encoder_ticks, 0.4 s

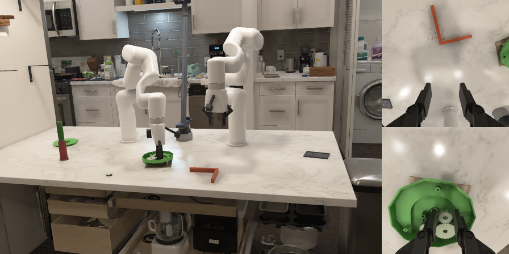R joints 76 26 -35 119 22 40 -88, 445 10 60, 3 1 -100, 91 41 3, 31. L joints 27 -18 -21 135 -7 61 0, 439 301 220, 0 0 -100, -17 -99 0, 51. Camera 2055 645 603, -93 -27 -24, -27 96 -5
2911,2343,1646,3401,2294,2507,1049,31,2357,1846,1808,3587,1968,2748,2054,51

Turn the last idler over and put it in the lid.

2916,2328,1638,3400,2281,2519,1058,31,2357,1846,1809,3587,1967,2748,2054,51
